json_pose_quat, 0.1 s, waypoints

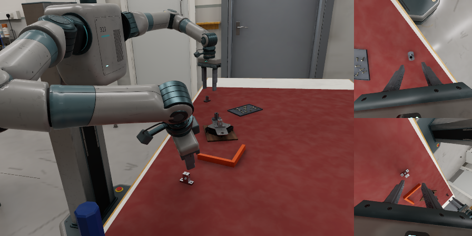R 493 -320 103, -8 57 -82, -53 67 52, 60. L 429 474 73, 0 0 -100, -86 52 0, 60. Base. Camera 672 -957 488, -28 88 -38, 96 27 -6
{"right": {"position": [0.493, -0.320, 0.103], "rotation": [0.044, -0.275, 0.912, 0.301], "gripper": 0.060}, "left": {"position": [0.429, 0.474, 0.073], "rotation": [0.001, 0.491, -0.871, 0.000], "gripper": 0.060}, "base": [0.000, 0.000, 0.000]}

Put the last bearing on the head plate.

{"right": {"position": [0.497, -0.318, 0.098], "rotation": [-0.086, -0.141, 0.959, 0.230]}, "left": {"position": [0.428, 0.474, 0.073], "rotation": [0.003, 0.488, -0.873, -0.001]}}
